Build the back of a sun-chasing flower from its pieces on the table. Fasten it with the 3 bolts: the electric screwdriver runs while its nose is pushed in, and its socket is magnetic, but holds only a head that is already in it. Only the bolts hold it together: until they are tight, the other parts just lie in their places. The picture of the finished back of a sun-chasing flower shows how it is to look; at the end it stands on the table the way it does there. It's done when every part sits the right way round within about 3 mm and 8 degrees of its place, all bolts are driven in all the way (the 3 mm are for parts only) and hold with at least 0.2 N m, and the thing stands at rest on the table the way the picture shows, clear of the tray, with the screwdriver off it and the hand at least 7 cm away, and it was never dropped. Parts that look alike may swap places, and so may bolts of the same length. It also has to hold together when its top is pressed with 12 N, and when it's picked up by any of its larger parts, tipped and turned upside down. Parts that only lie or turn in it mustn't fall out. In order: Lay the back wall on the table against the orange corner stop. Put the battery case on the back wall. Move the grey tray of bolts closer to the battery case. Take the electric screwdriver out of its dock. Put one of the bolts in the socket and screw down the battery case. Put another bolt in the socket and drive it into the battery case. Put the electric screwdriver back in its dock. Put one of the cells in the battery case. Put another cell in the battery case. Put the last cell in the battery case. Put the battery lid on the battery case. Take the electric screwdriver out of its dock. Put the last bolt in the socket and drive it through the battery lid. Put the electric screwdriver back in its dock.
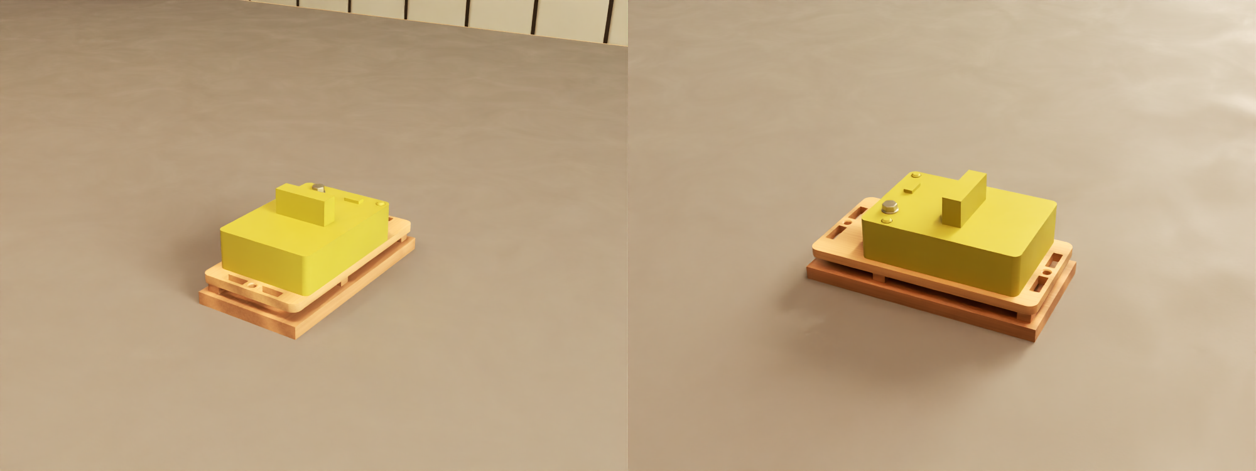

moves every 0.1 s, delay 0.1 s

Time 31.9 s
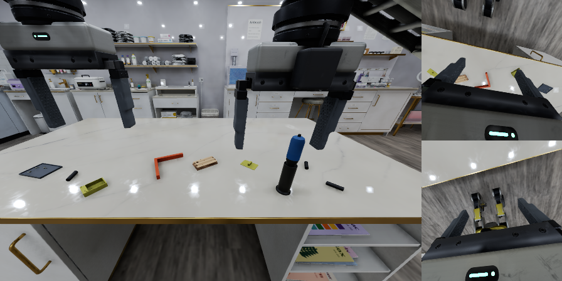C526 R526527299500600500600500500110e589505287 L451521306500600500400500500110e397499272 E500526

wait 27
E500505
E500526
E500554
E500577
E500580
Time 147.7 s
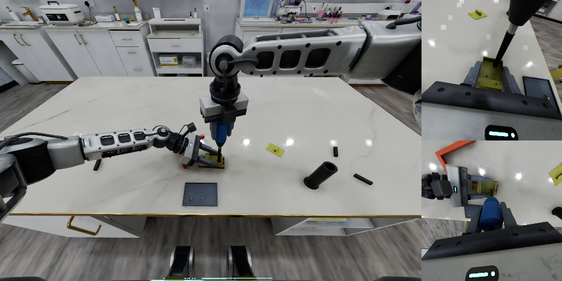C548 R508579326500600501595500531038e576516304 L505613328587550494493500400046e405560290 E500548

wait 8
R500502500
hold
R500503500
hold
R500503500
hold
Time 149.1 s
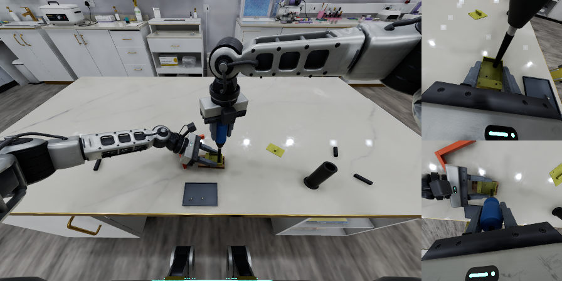C548 R507580326500600501595500531038e576517304 L505614328587550494493500400046e405560290 E500548

R500503501
hold
R500504500499500500500
R500504500
R500504500
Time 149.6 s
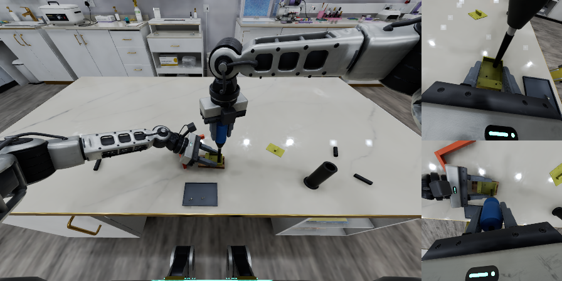C548 R507580326500600501595500531038e576517304 L505614328587550494493500400046e405560290 E500548

hold
R500504500
hold
R500505500
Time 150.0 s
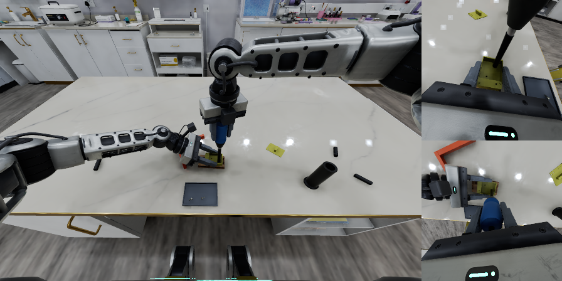C548 R507580326500600501595500531038e576517304 L505614328587550494493500400046e405560290 E500548

R501505500
hold
hold
hold
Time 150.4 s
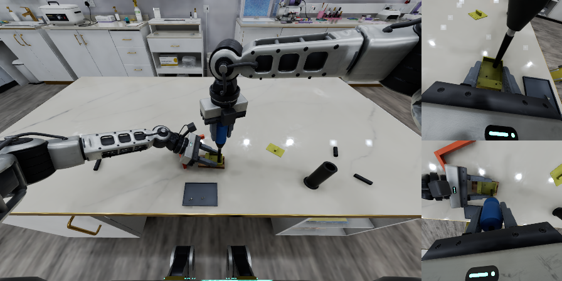C548 R507580326500600501595500531038e576517304 L505613329587550494493500400046e405560290 E500548

hold
R500505500
hold
hold
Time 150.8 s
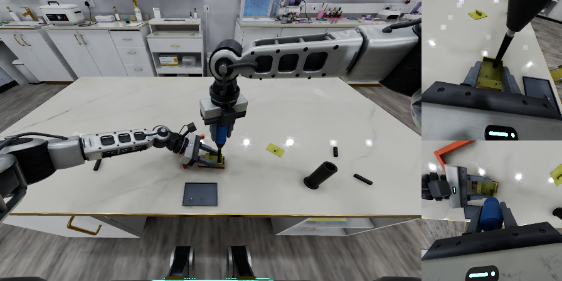C548 R507581326500600501595500531038e576517304 L505613329587550494493500400046e405560290 E500548

hold
hold
hold
hold
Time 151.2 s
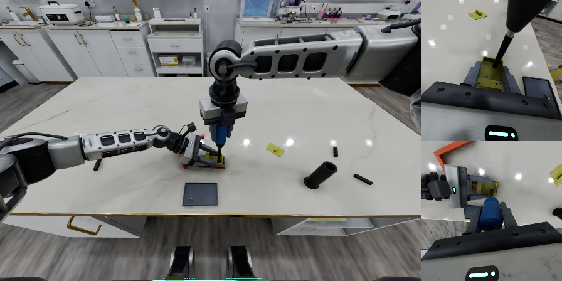C548 R507581326500600501595500531038e576517304 L505613329587550494493500400046e405560290 E500548

hold
hold
R500504500
hold
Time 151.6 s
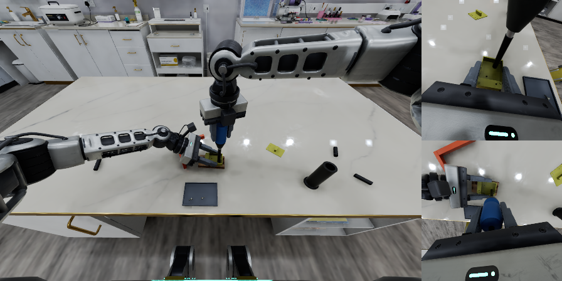C548 R507581326500600501595500531038e576517304 L505613329587550494493500400046e405560290 E500548

hold
hold
hold
hold
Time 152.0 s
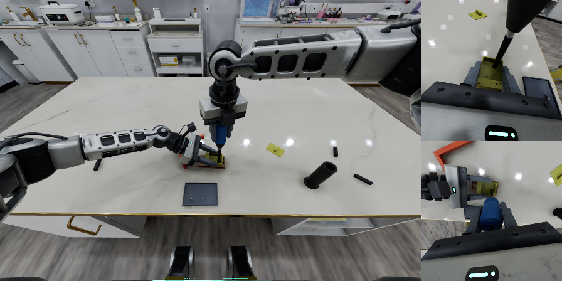C548 R507581326500600501595500531038e576517304 L505613329587550494493500400046e405560290 E500548

hold
hold
hold
hold
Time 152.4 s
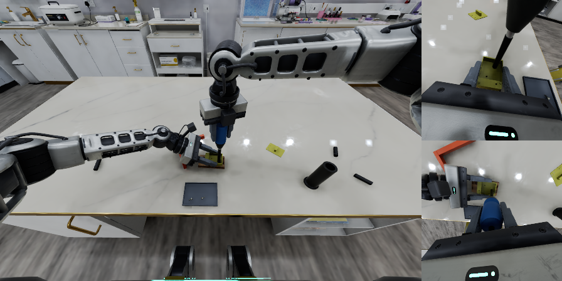C548 R507581326500600501595500531038e576517304 L505613329587550494493500400046e405560290 E500548

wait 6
R500501500
R500498500
R501495500
R501491500
R501485499 L500506500
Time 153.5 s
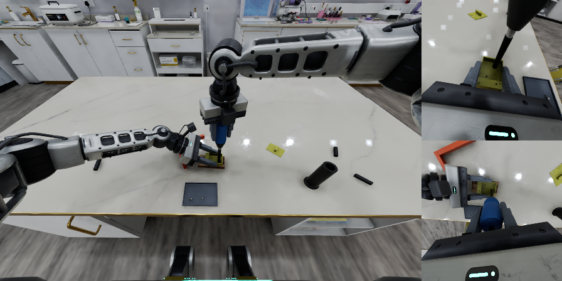C548 R508580326500600501595500531038e576517304 L505613328587550494493500400046e405560289 E500548

R500482500
R500482501 L500504500
R500483501 L500501500500500500516
R500489500
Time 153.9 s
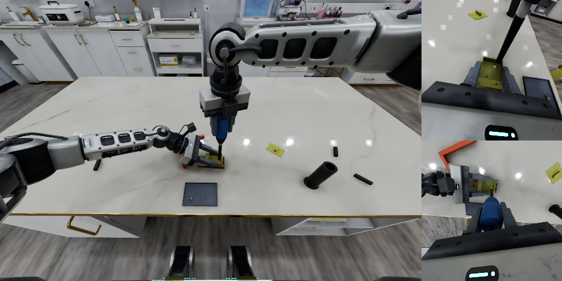C548 R508573325500600500595500531038e576514303 L505613328587550494493500400046e405560289 E500548

L500500500
R499499500
hold
hold
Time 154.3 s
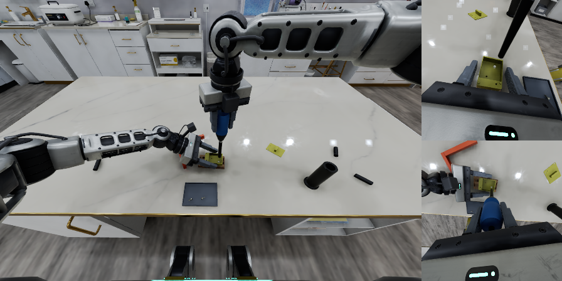C548 R508571325500600500595500531038e576513303 L505613328587550494493500400062e405560289 E500548

hold
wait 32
R500497500 L499499500
R500492501e499493498 L496495500
R500485501 L490490500500500502500
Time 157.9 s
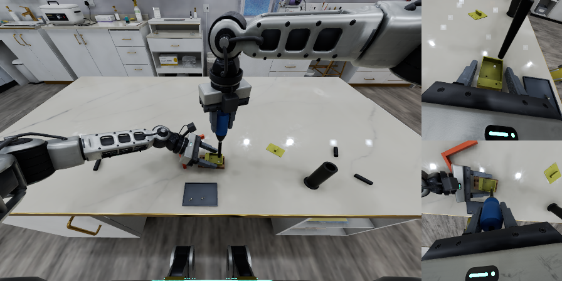C548 R507571325500600500595500531038e576513303 L505613328587550494493500400062e405560289 E500548

R501475500500502500500 L483484500501500506500
R503470499500505500500 L479482501501500510500
R507475499500511500500 L481484501501500514500
R510484499500516500500 L484488501501501517500
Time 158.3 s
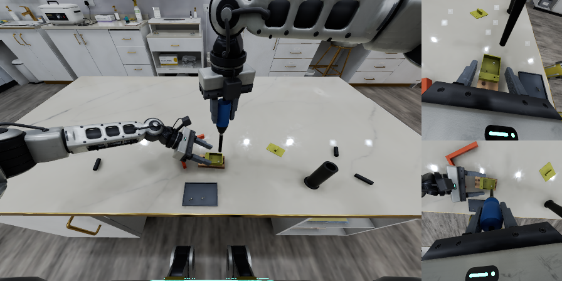C548 R508561325500600500596500528038e576508301 L499607328582556495493500400062e400551289 E500548

R512491499500518500500 L486491500501502519500
R512494499500518500500 L487492499501504518500
R512495499500519500500 L488493497502508516500e510471510
R512494499500519500500e510493493 L491495494502511515500
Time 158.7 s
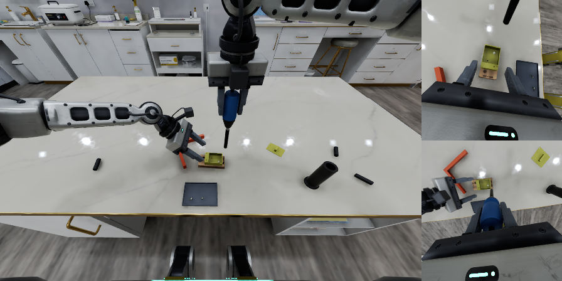C548 R513557325500600500600500503038e580505299 L492603328565576494491500400062e401536293 E500548

R513495499500518499500 L494497491502514512500
R512495499500518500500 L496498490502516510500
R512496499500518500500 L497500490503517508500
R512495499500518500500 L499500491503518507500
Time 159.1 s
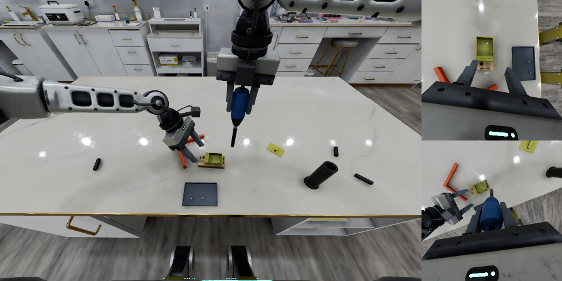C548 R518555325500600500597500475038e584503296 L489601325548587486471500404062e406529297 E500548

R512494498500518500500 L500501490502518506500
R512494498500518500500 L501501490502518505500
R512494499500519500500 L501501490503518504500
R511494499500519500500 L501501490503518503500
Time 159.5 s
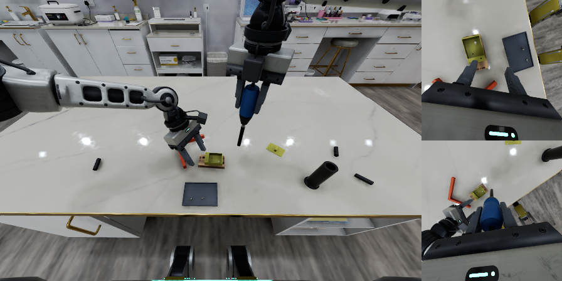C548 R523553324500600500587500450038e589502293 L489601321535591478447500415062e410527299 E500548

R512494499500518500500e508493492 L501501490502519503500
R512495498500518500500 L501501490502519503500
R512495498500518500500 L501501491503518502500
R511495499500516500500 L502502491503518502500
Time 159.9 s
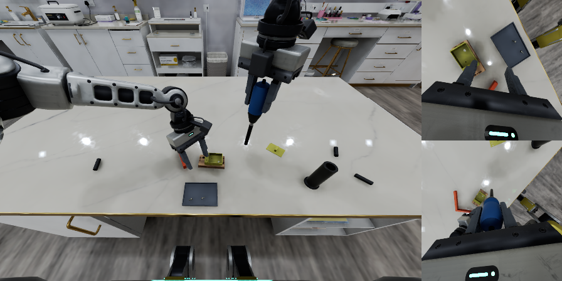C548 R528551323500600500569500428038e593500290 L489602317524594474426500433062e415527302 E500548

R509496499500512499500 L502502491503518502500
R506497499500509499500 L502502491503518502500
L501501491504518502500
L501501491504519502460
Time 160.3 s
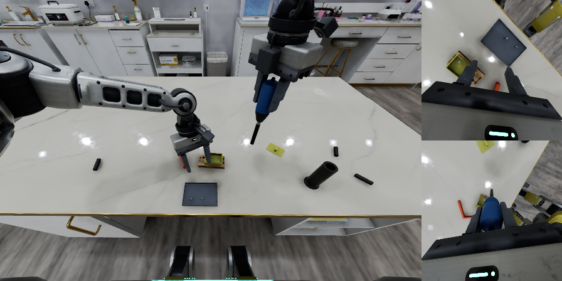C548 R532550323501600500554500416038e595499288 L490603313514595473410500456062e419526303 E500548

R500499500 L501502492503519501460e510495503
L502502492503518501465
L502502492504518501500
L501502491504518500500
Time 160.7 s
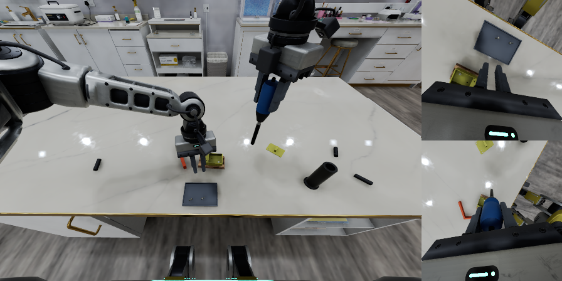C548 R532550323501600500553500415038e595499288 L491604309505597476402500482007e423525304 E500548

L501501492504518500500
L502501492504519500500
L502501492504519500500
L502502492503518499500
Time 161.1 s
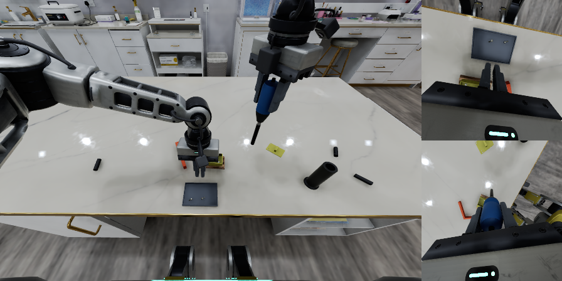C548 R532550323501600500553500415038e595499288 L491605306498598481401500510007e426524305 E500548

L502502492503518499500
L503501491504518499500
L503501491504518498500
L503501492503518498500
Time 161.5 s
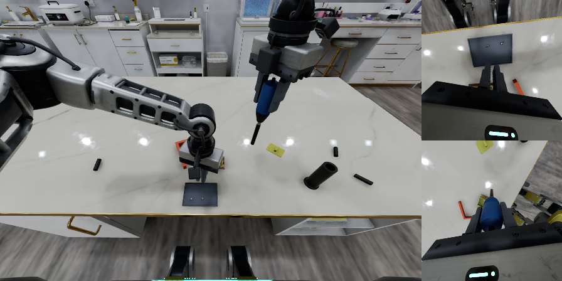C548 R532550323501600500553500415038e595499288 L492605302495599488407500537007e428524306 E500548

L502502492503519498500e505496500
L503502492503519498500
L503501492503518498500
L504501492503518497500
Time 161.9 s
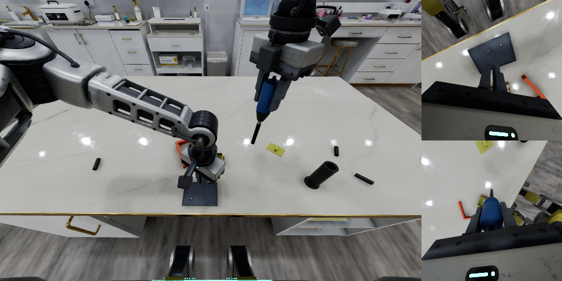C548 R532549323501600500553500415038e595499288 L493605299496600494421500561007e430522306 E500548

L504503491503518497500
L503506491502517497500
L502514493502514498500
L501520495501510499500
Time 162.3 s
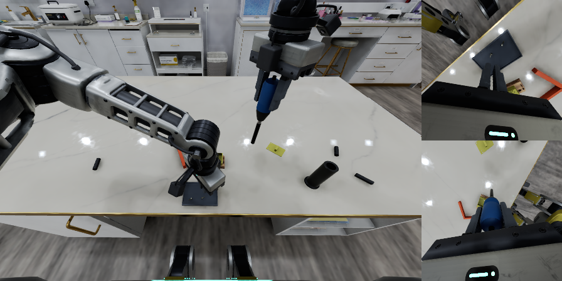C548 R532549323501600500553500415038e595499288 L495607295499600499440500580007e430522306 E500548

L501519498500505499500
L501513500
L500507500
hold
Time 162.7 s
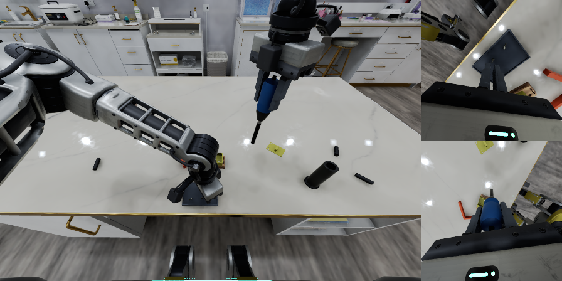C548 R532549323501600500553500415038e595499288 L495614294500600500447501585007e432527306 E500548

hold
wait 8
L500501500
L500505500
L500509500
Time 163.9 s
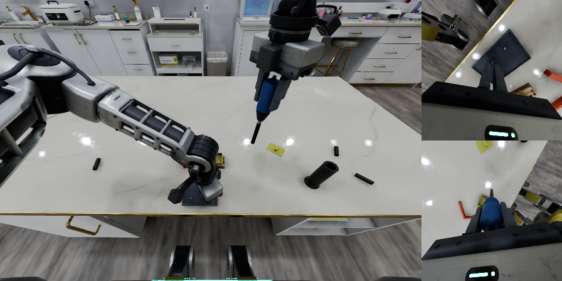C548 R532549323501600500553500415038e595499288 L495615294500600500447501585007e432527307 E500548

L500509500
L499507500
L499504500
hold
